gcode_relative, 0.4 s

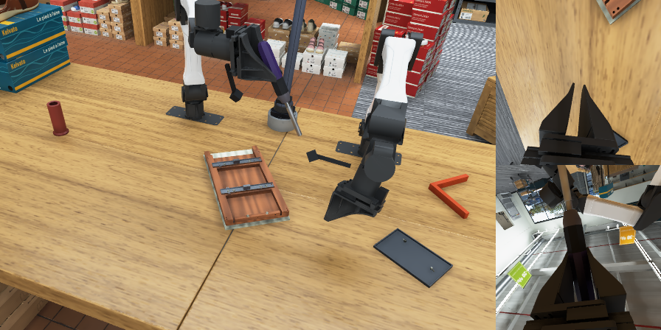R 376 63 344, 16 99 4, -99 16 6, 27. L 481 245 78, 34 -18 -92, -90 23 -38, 14. Camera 1211 289 725, -77 -26 -59, -34 94 3

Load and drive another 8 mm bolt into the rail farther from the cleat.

T1 G91 G1 X6.5 Y17.2 Z4.5 A2.2 B-7.3 C14.6 S16.8
T2 G91 G1 X-19.4 Y88.1 Z-14.5 A3.1 B10.2 C19.8 S17.4
